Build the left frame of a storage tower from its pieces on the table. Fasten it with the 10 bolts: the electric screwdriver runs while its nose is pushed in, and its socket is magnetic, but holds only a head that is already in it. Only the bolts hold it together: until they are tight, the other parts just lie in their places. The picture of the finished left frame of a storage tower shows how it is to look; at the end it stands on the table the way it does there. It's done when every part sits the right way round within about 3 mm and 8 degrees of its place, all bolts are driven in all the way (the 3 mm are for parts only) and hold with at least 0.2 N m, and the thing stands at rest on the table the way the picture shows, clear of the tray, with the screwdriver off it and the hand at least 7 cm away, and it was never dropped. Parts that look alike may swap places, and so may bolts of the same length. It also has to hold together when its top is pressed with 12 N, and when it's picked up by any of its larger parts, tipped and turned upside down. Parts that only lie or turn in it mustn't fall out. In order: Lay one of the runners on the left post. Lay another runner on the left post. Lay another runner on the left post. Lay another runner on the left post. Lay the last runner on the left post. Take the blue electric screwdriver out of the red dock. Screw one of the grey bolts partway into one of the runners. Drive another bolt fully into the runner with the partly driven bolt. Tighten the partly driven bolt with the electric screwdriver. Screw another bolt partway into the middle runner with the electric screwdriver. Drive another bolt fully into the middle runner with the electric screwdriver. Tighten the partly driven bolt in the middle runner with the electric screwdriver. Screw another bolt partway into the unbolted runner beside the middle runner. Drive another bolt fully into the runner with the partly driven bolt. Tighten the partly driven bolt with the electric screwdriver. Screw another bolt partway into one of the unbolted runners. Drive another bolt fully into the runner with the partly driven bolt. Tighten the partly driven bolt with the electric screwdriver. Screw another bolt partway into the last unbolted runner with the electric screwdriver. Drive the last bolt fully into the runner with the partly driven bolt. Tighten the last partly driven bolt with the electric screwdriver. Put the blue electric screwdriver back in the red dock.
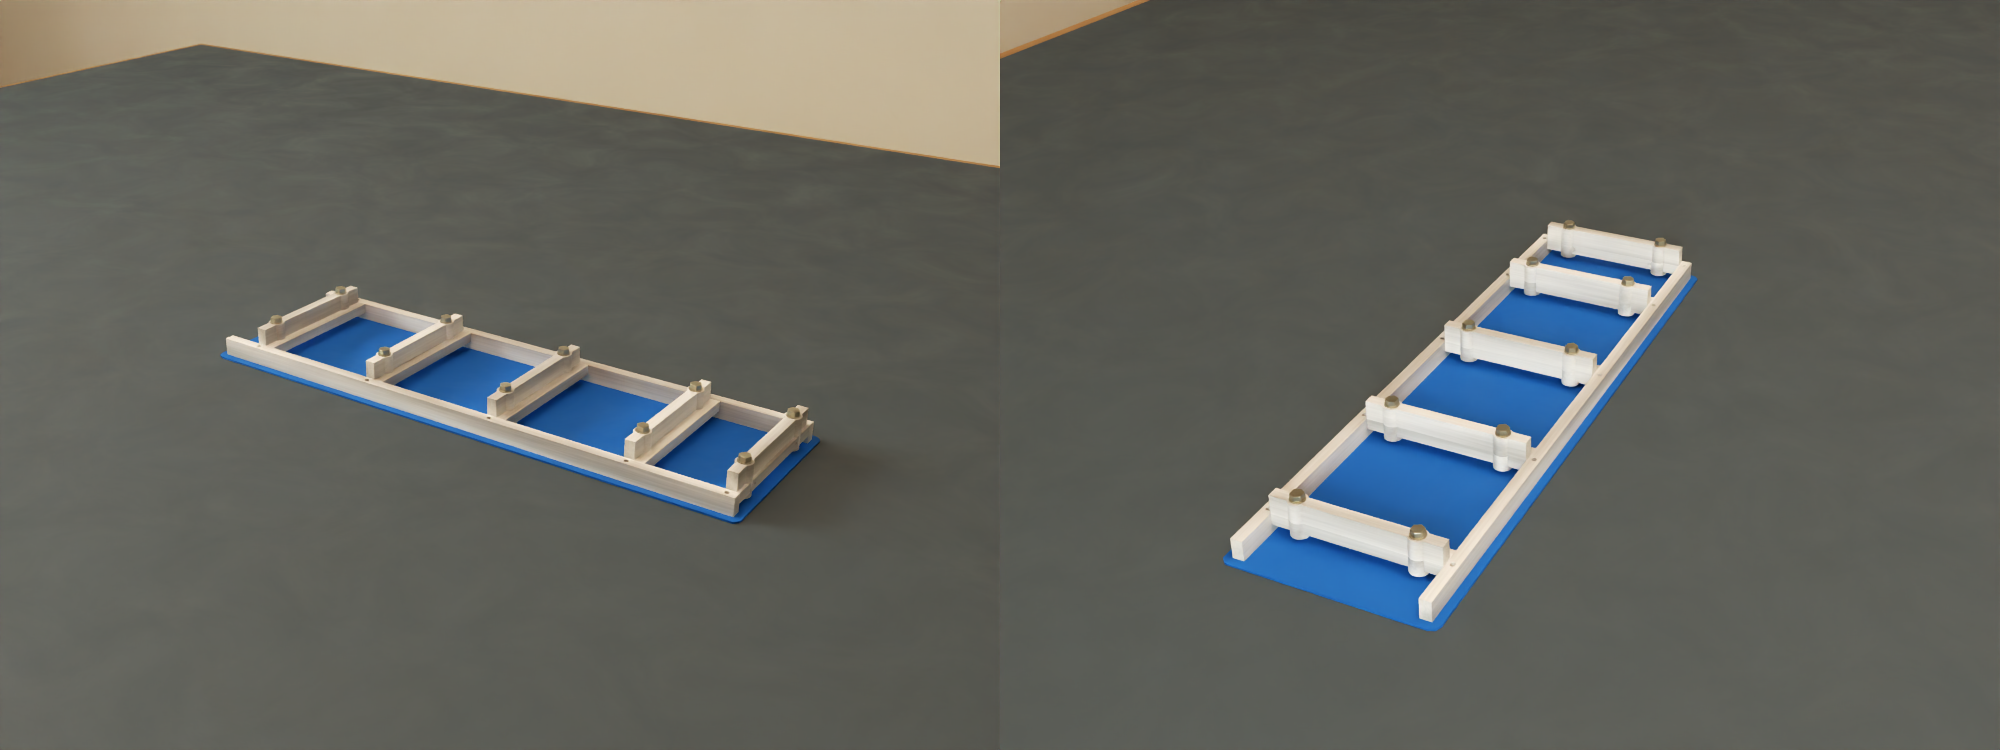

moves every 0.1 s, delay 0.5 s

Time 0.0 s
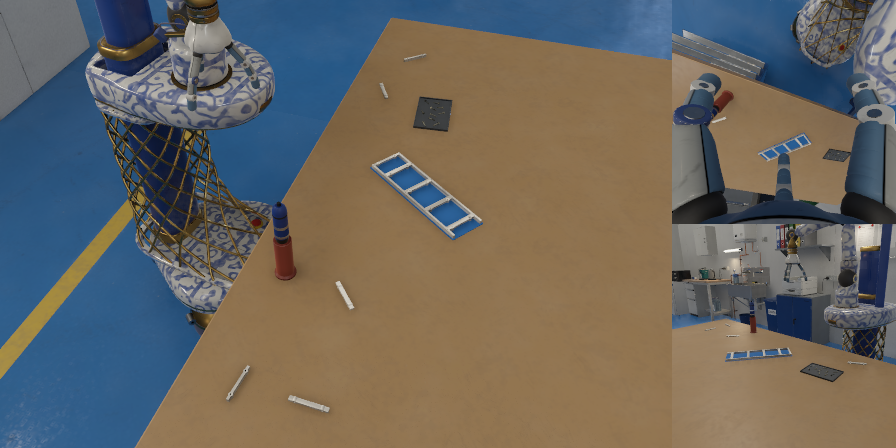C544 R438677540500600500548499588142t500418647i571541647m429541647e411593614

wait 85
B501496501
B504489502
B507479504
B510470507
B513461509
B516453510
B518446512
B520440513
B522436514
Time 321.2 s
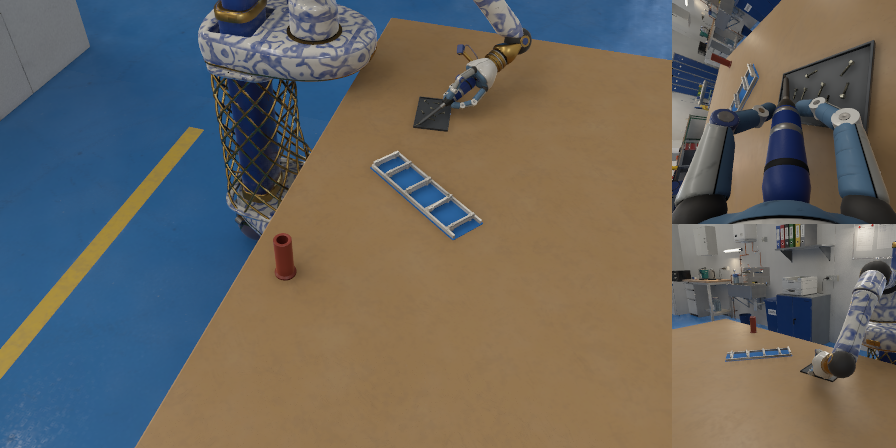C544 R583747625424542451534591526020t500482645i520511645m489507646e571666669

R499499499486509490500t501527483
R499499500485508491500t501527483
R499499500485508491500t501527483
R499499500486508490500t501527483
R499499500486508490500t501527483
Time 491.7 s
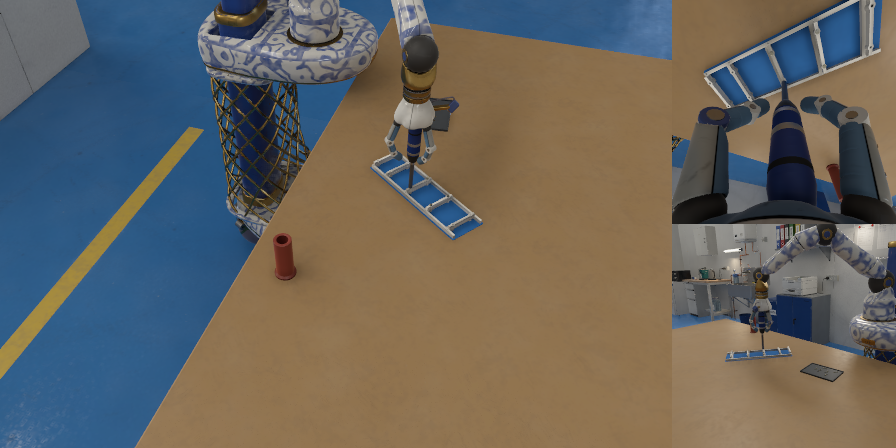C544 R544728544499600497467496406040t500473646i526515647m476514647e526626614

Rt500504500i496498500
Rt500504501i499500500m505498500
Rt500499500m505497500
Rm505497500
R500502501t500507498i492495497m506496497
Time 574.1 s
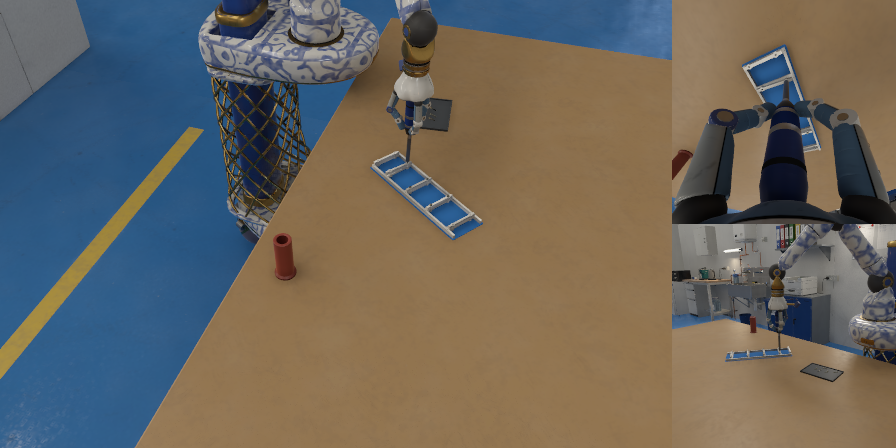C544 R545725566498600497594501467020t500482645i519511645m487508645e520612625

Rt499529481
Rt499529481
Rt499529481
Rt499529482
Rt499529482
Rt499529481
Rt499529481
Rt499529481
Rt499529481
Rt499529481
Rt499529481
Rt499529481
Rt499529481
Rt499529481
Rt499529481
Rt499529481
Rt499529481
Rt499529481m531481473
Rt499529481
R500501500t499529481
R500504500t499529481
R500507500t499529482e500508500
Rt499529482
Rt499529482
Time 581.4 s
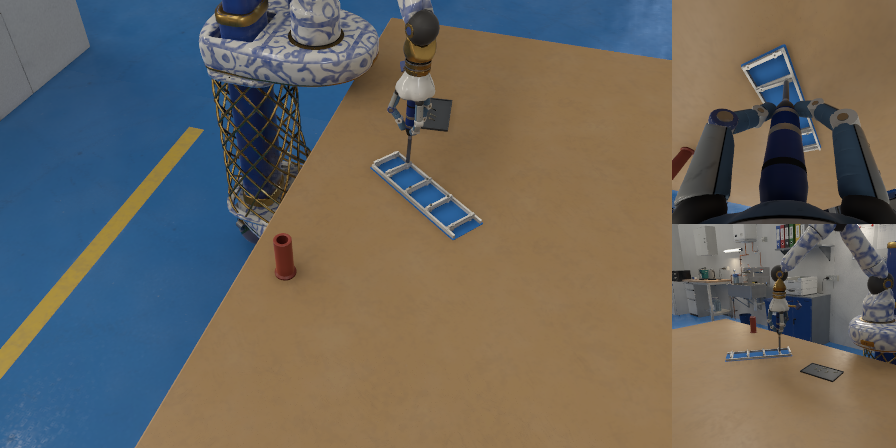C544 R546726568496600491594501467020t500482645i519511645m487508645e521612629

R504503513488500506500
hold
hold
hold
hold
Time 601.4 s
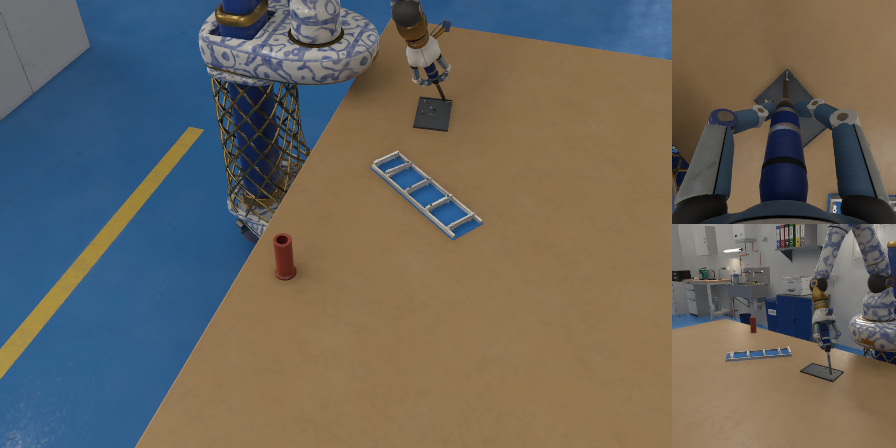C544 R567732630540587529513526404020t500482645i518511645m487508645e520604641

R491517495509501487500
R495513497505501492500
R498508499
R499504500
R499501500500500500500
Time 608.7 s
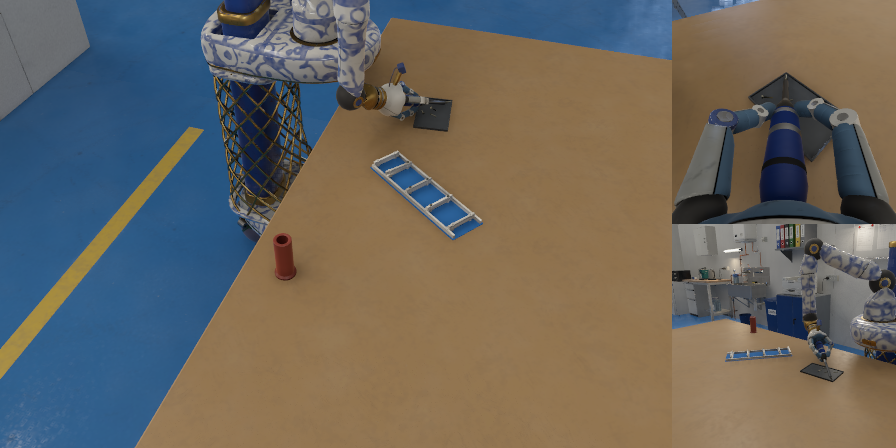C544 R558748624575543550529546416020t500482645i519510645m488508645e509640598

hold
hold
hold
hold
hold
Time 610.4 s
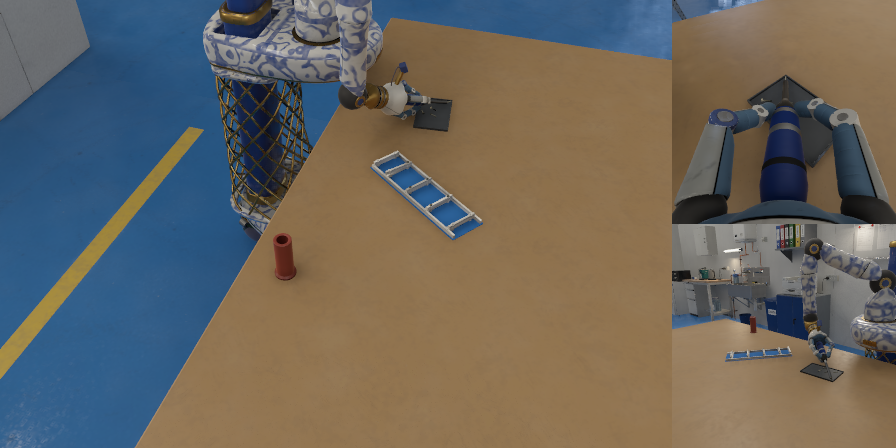C544 R559748625576543549528546416020t500482645i518510645m487508645e510640598

R501500501515508509500
R501500501515508509500
R500500501515508510500
R500500501515508510500
R500499501514508509500
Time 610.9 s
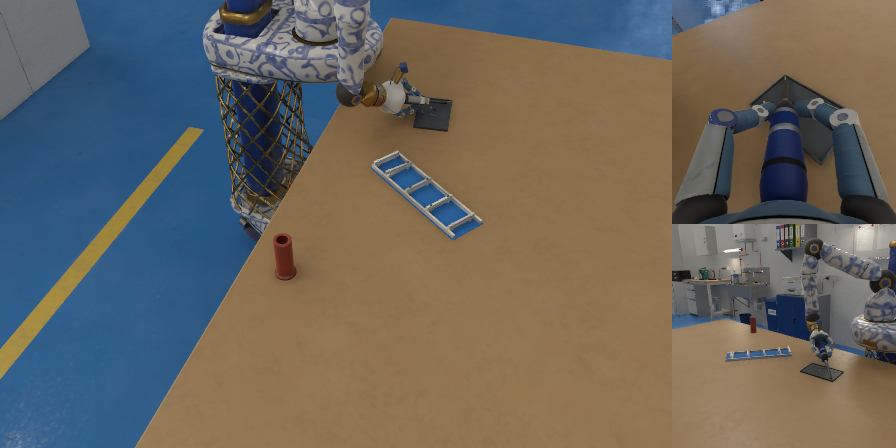C544 R559747626577543546519555418020t500482645i518510645m487508645e510640598

R500499501514508509500
R501500501515508510500
R501500500515508510500
R500500500514508509500i467479475
R500500501514508509500
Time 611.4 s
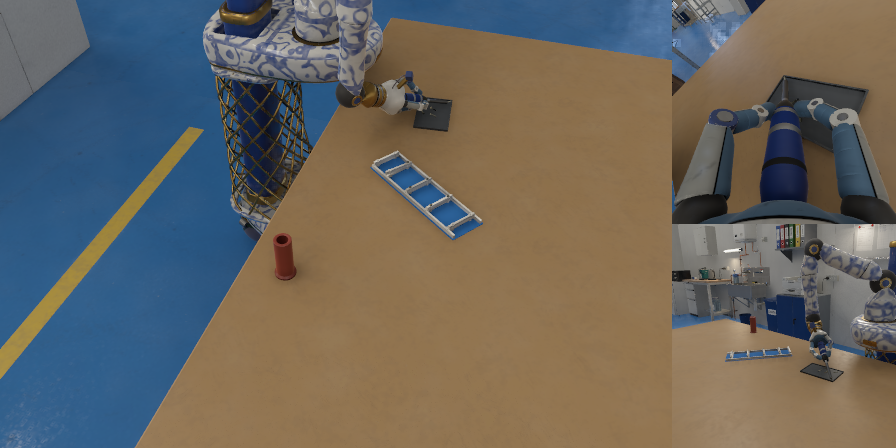C544 R559747626578542547498577436020t500482645i518510645m487508645e511640599

R501499501515508510500
R501499501515508510500
R501500501514508510500
R500500501514508510500i468478475
R501499501514508510500
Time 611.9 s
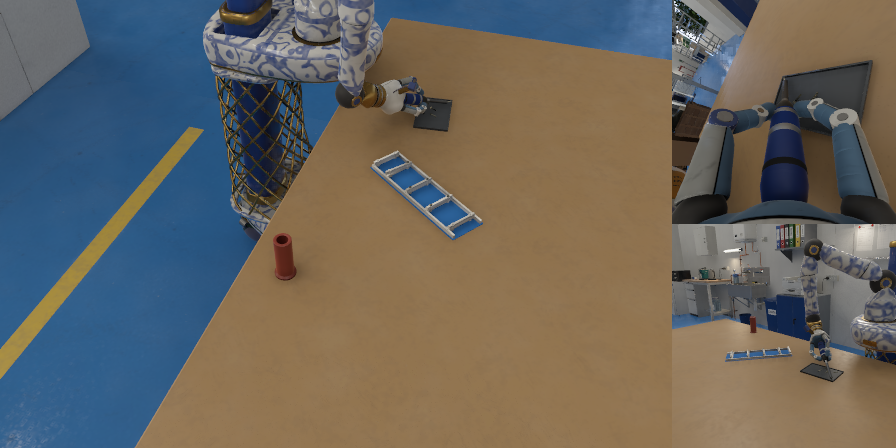C544 R559747626578541548477589461020t500482645i518510645m487508645e513641599

R501499500514508509500
R501499500514508509500
R501499500515508510500
R501499501515508510500
R501499501514508509500
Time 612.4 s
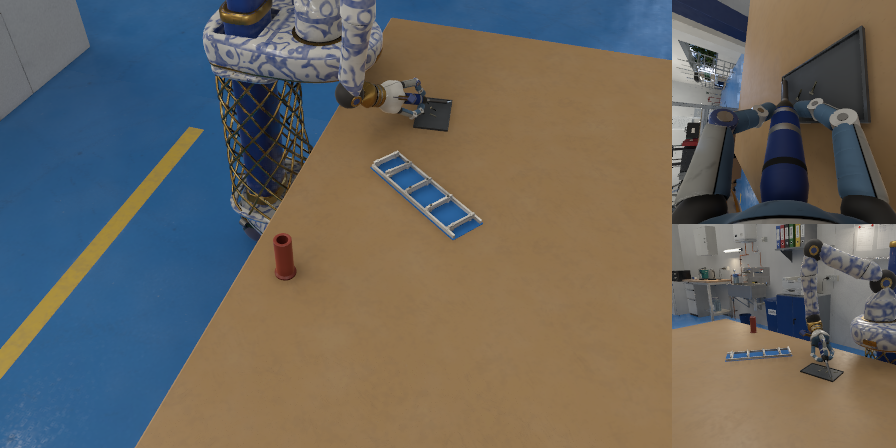C544 R559747626578540548461591488020t500482645i518510645m487508645e514641599

R500499501514508509500
R501499500515508509500
R501499500515508510500t499529481
R501499500514508510500t499529481
R501499501514508509500
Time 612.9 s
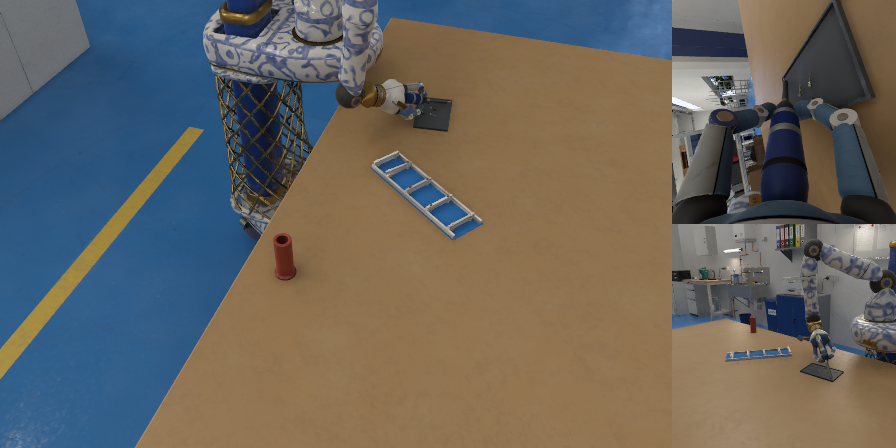C544 R559746626579539548447583519020t500482645i518510645m487508645e516641599

R501499501510506507500
R500499500
R500499500
R501499500500500500500
R501498501
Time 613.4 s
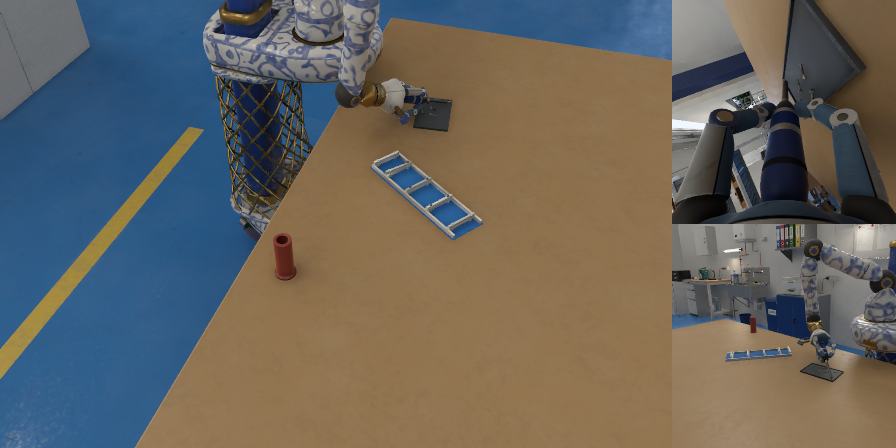C544 R560746626579539547440563550020t500482645i518510645m487508645e517641600

hold
hold
R500500500
hold
Re489500496
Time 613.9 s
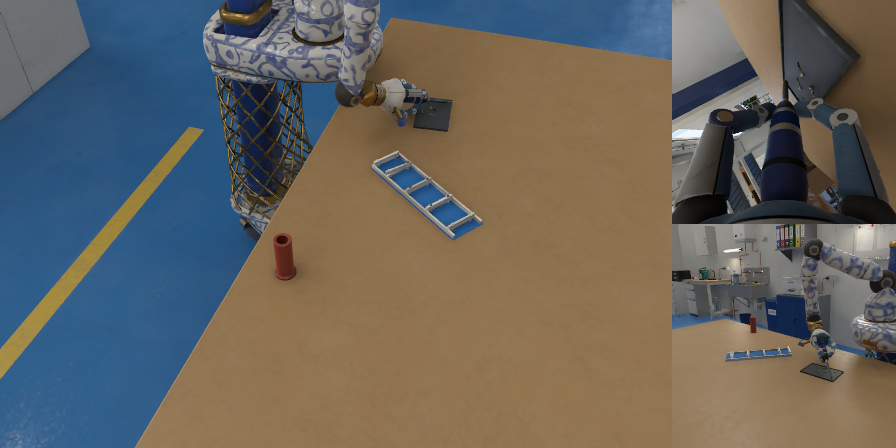C544 R560746626580539547440556556020t500482645i518511645m487508645e517641600

hold
R499499500
R498499499
R496498497
R495496494
R495494493
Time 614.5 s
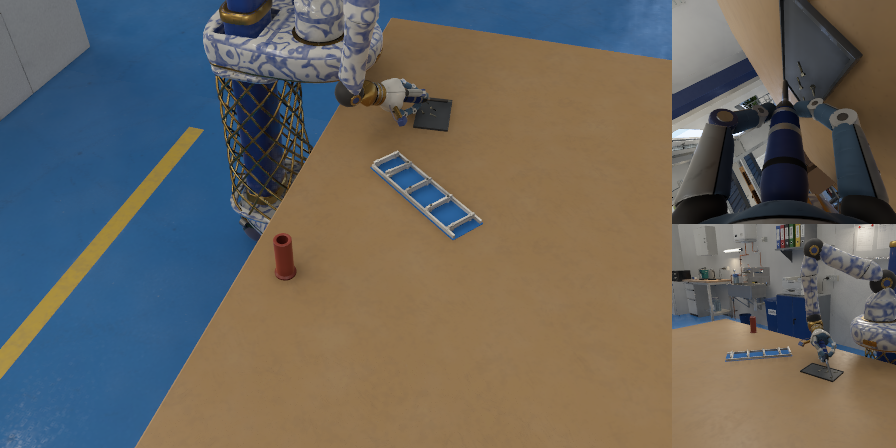C544 R560745626580539547440557556020t500482645i518510645m487508645e516641600

R497489493497499502500
R499485494493498505500
R503481498488496508500
R507477502484495511500
R512475506481493514500
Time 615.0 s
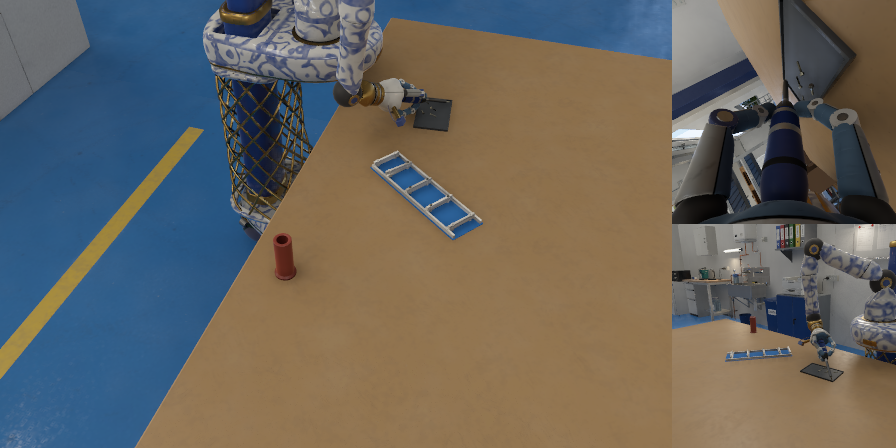C544 R558745625580539547440556556020t500482645i518511645m487508645e514640599

R514475509480492516500
R515476510480490517500
R516477511480489518500
R519480511481489518500
R521483512481488518500
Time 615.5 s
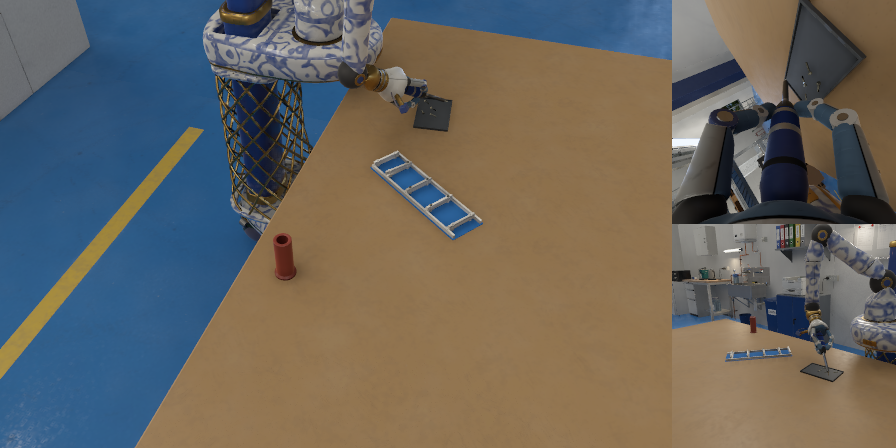C544 R559737623572554543431557545020t500482645i518511645m487508645e516624611

R523485512482487519500
R524486513483487519500
R522489512486489518500
R519493510488490517500
R514496506491492513500
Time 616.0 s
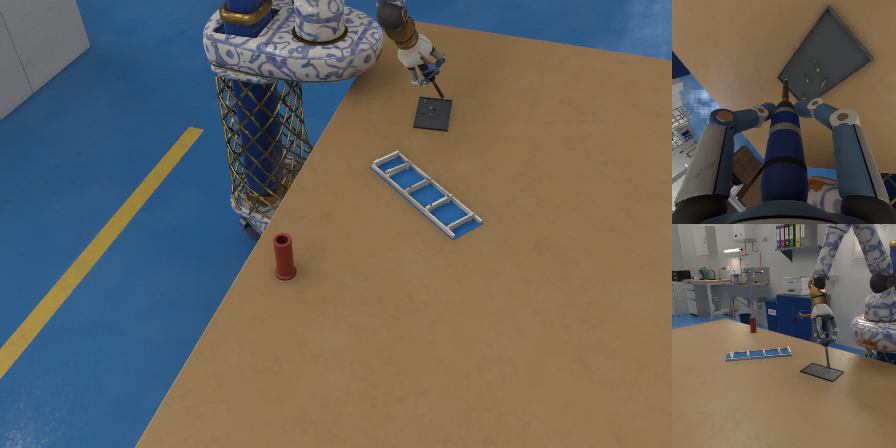C544 R566727628543585529410541513020t500482645i518511645m487508645e519602644

R509498504493495509500
R504498502496497505500
hold
hold
hold
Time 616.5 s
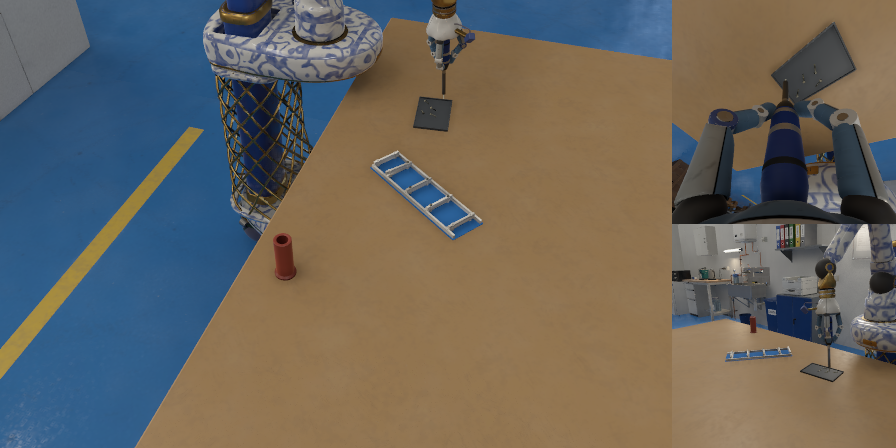C544 R576721634508599510402510486020t500482645i518510645m487508645e526600661

hold
hold
hold
hold
hold
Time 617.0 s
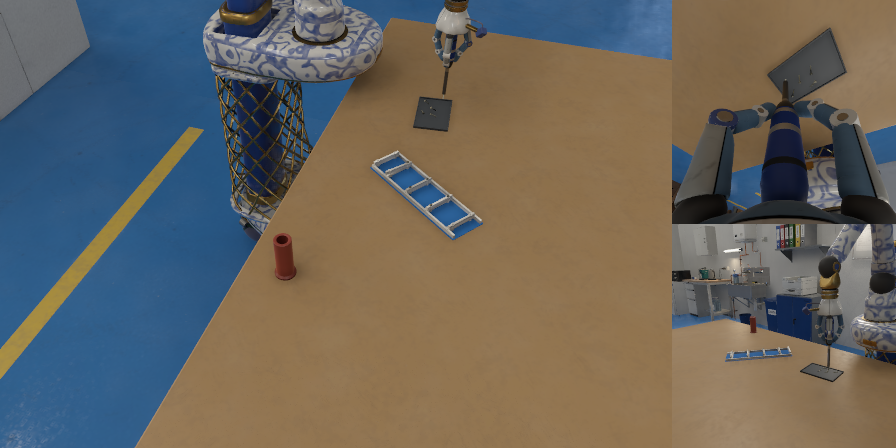C544 R579720635499600504402500480020t500482645i518510645m487508645e530602664

hold
hold
Rm532481471
hold
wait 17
R498499497
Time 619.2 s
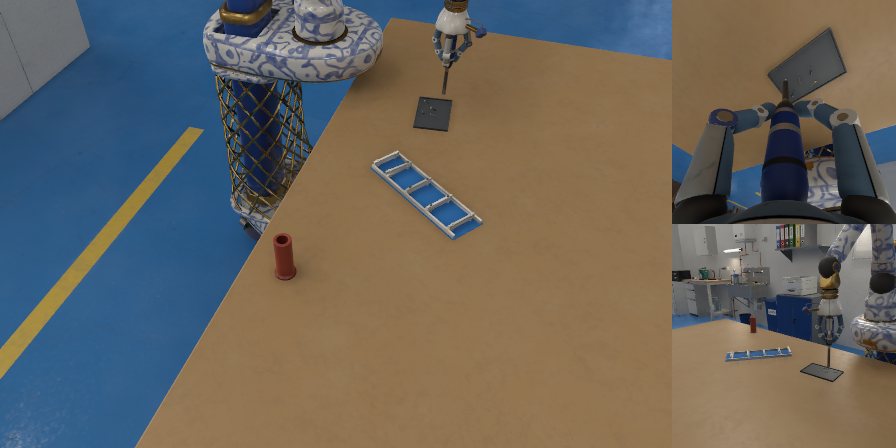C544 R579721635499600504402500480020t500482645i518510645m488508645e530602664

R496497493t499529481
R493495486t499529481
R488492478501501500500t499529481
R483492469t499529481
R479493462500502500500t499529481
R477496459499503500500t499529481
R477498458499503500500t499529481
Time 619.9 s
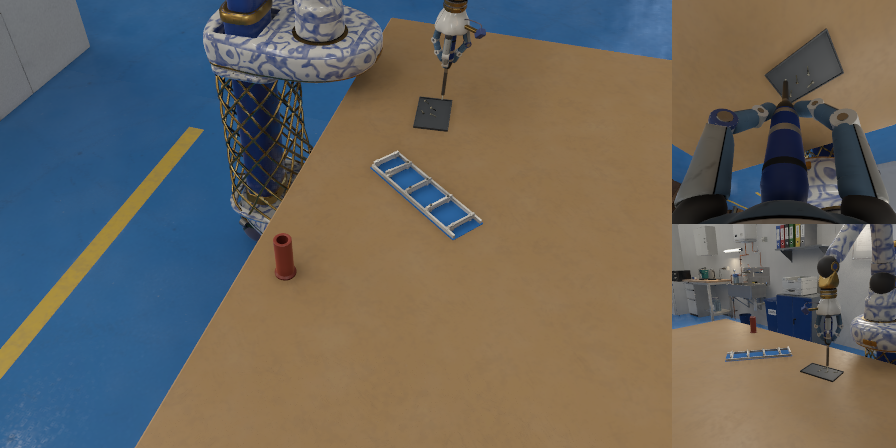C544 R578720633499600504402500480020t500482645i518510645m488508645e529601664

R478500457499503500500t499529481
R478500457499504500500t499529481
R477500457499504500500t499529481
R478499457499504500500t499529481
R477499458500503501500t499529481
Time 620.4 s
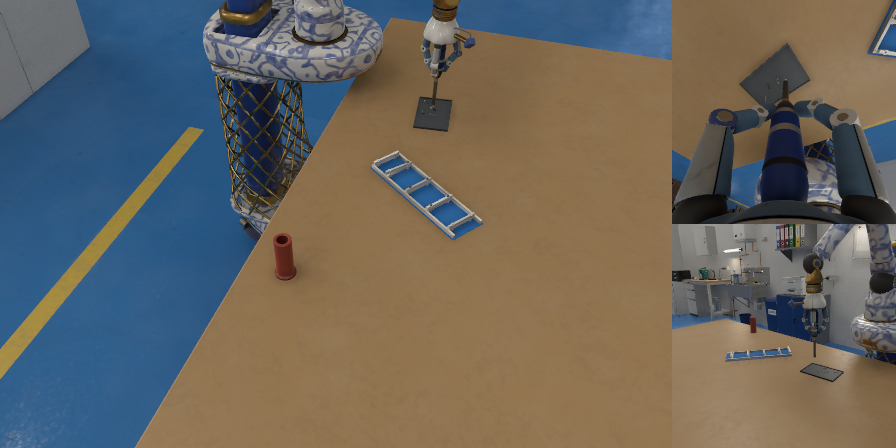C544 R567717616500600505401500484020t500482645i518510645m488508645e526601658

R477499457499504500500t499529481
R477499457499504500500t499529481
R477499458499503500500t499529481
R478499460499503500500t499529481
R480500464499503500500t499529481
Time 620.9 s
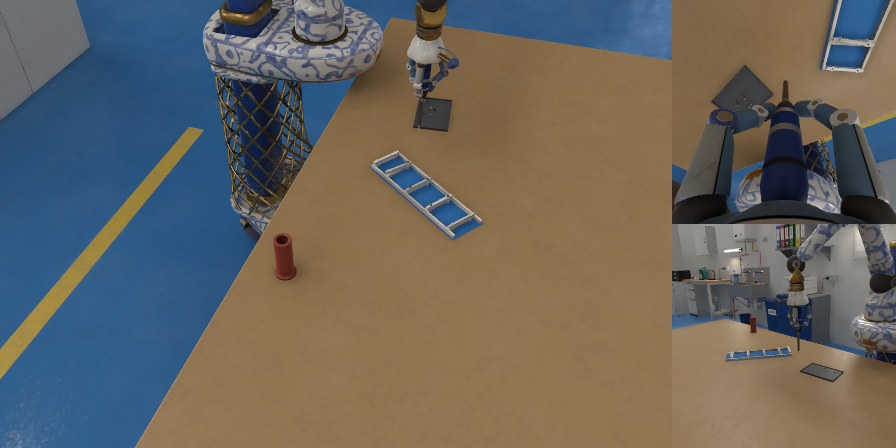C544 R555718594500600504400501490020t500482645i518510645m488508645e526603648

R483502471
R488504478499502500500
R492505485
R496505491
R498504495
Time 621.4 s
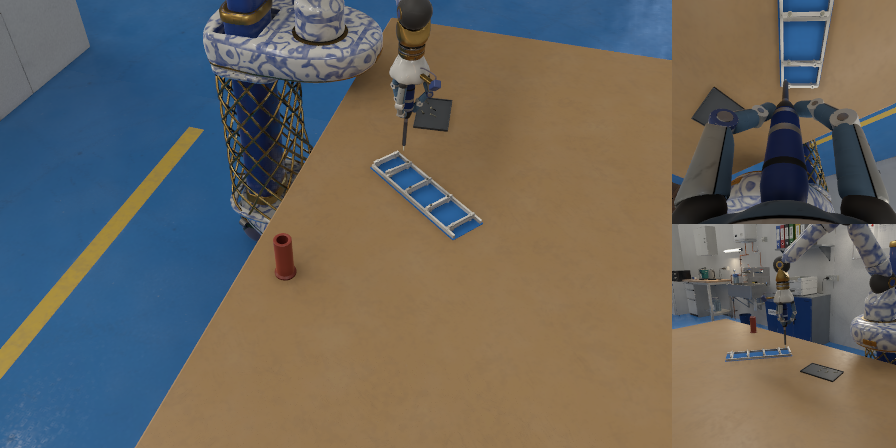C544 R543718572500600504400501496020t500482645i518510645m488508645e526608636

R499503497
hold
hold
hold
hold
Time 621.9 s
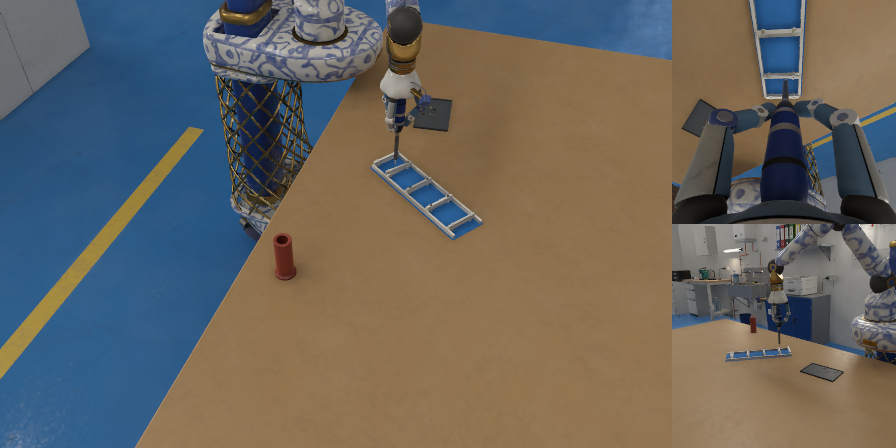C544 R538720563500600503400501498020t500482645i518510645m488508645e526613629

hold
hold
hold
hold
hold
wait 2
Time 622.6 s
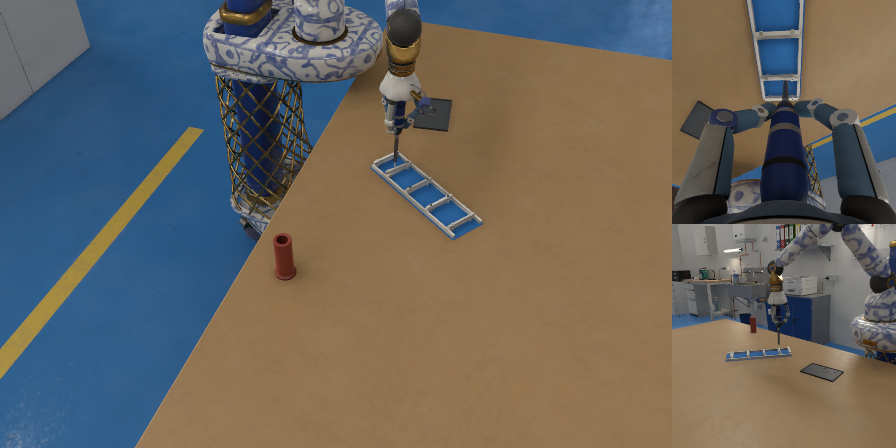C544 R538721563500600503400500498020t500482645i518510645m488508645e527614628

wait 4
Rt499529481
Rt499529481
Rt499529481 B498498500
Rt499529481 B496495500
Rt499529481 B494493500
Rt499529481 B494494500
Rt499529481 B496496500
Rt499529481
hold
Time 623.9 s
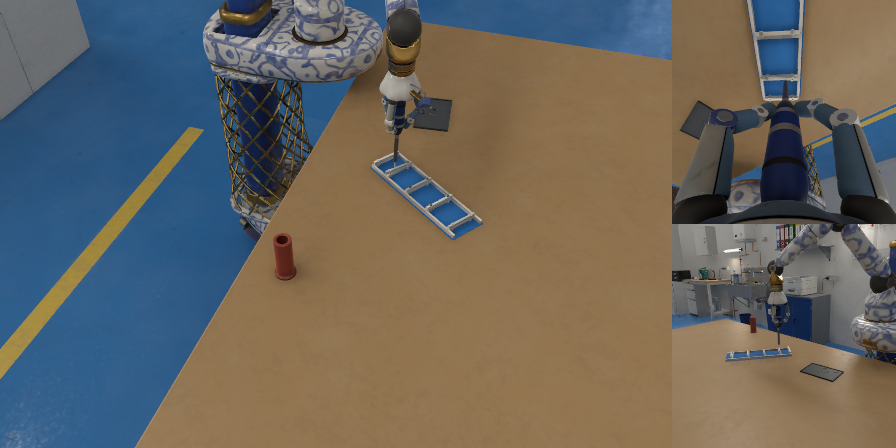C544 R538721563500600503400500498020t500482645i518510645m488508645e526614628

Rt499529481
Rt499529481
Rt499529481
Rt499529481
Rt499529481
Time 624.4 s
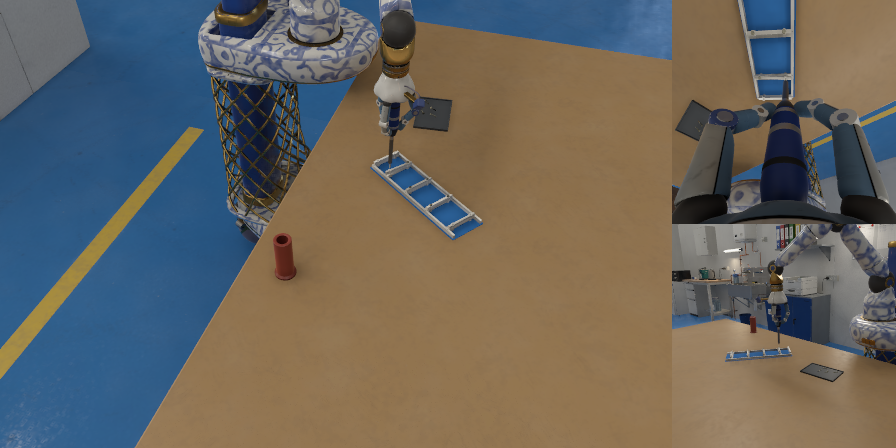C544 R535721561500600503400501498020t500482645i518510645m488508645e523614626

Rt499529481
Rt499529481
Rt499529481
Rt499529481
Rt499529481
Rt499529481
Rt499529481
Rt499529481
Rt499529481
Rt499529481
